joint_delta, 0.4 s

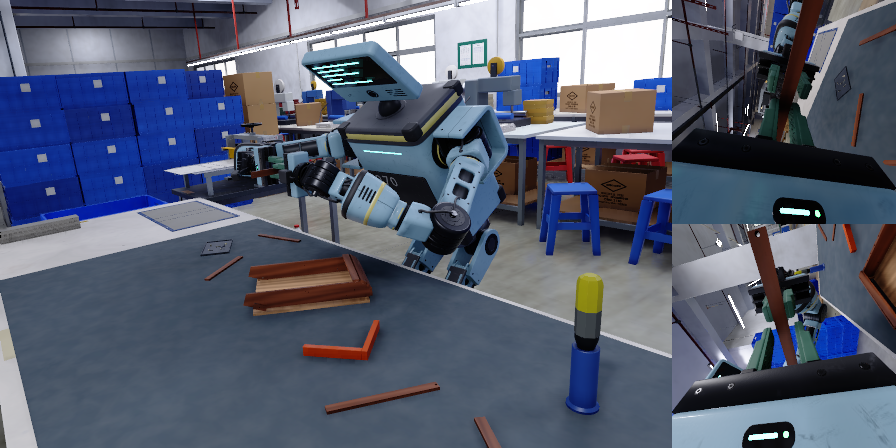R joints 111 50 -80 107 -12 34 8, 504 -40 308, -1 100 -1, 0 -1 -100, 30. L joints 89 29 -46 99 122 -45 -139, 532 -20 308, 0 -100 0, -1 0 -100, 15. Torso joints 351. Base. Camera 1189 1143 513, -56 -78 -27, -80 60 -8

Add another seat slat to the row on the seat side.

R497513505500502514499501 L495511509504506490500493
